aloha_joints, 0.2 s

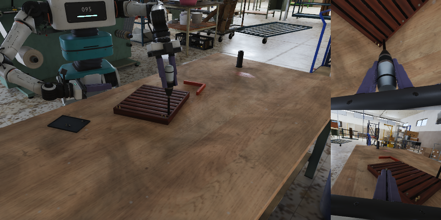R joints 36 42 -60 85 -34 53 -102, 440 -15 101, 0 99 -10, 100 0 -1, 2. L joints 93 11 -92 40 -97 74 -150, 718 158 177, 34 0 -94, 0 100 0, 37. Torso joints 335. Base. Camera 1524 -322 559, -77 44 -47, 49 87 0
[1.617, 0.200, -1.603, 0.699, -1.696, 1.283, -2.618, 0.29, 0.630, 0.725, -1.054, 1.482, -0.601, 0.918, -1.775, 0.01, 0.335, 0.000, 0.000, 0.000]

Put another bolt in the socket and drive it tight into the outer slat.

[1.609, 0.199, -1.605, 0.696, -1.697, 1.276, -2.620, 0.00, 0.631, 0.716, -1.059, 1.484, -0.608, 0.907, -1.770, 0.00, 0.334, 0.000, 0.000, 0.000]
